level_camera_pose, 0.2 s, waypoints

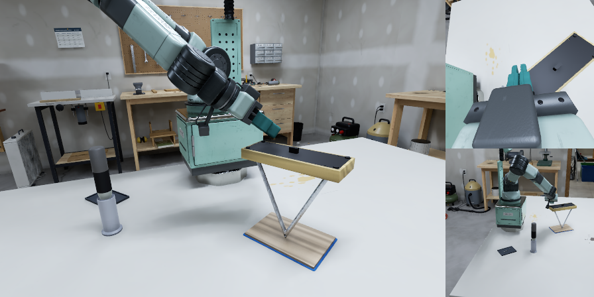R 108 136 562, 76 61 21, 27 0 -96, 6. Camera 370, -1 30 95, 100 4 0
R527534390576561521527500404006

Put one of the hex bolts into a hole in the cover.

R527535390580555522527500404000
